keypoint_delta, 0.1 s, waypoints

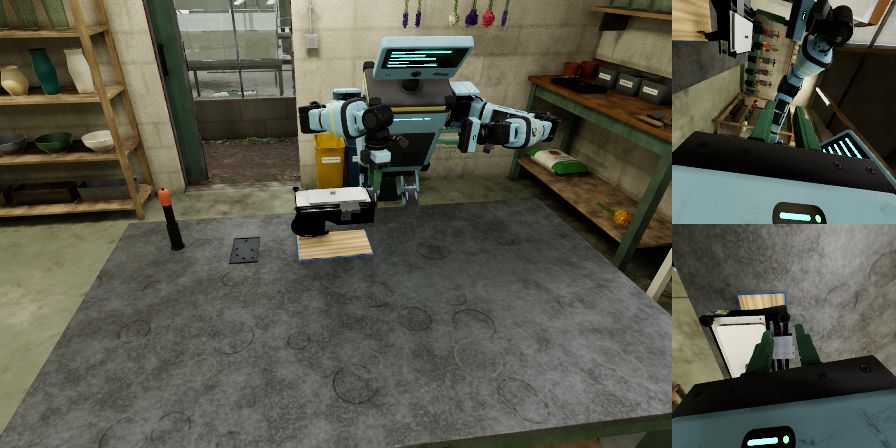R 120 560 1110, 0 100 -3, 32 -2 -95, 31. L 361 471 1293, -99 0 -11, 0 -100 0, 27. Base. Camera 1593, 0 54 84, 100 0 0

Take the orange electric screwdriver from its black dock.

R499493499501500503501501502 L500502500500499499500499500 B500500500
